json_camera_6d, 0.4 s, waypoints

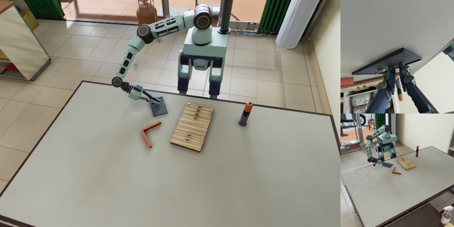R -91 -78 1323, 86 42 29, 19 -79 58, 11. Base. Camera 1025, -8 -60 -80
{"arm": {"position": [-0.091, -0.078, 1.323], "rotation": [-0.473, 0.449, 0.758, 0.186, -0.790, 0.584], "gripper": 0.011}, "base": [0.000, 0.000, 0.000]}

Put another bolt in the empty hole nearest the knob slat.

{"arm": {"position": [-0.088, -0.078, 1.324], "rotation": [-0.474, 0.449, 0.758, 0.185, -0.790, 0.584], "gripper": 0.011}, "base": [0.000, 0.000, 0.000]}
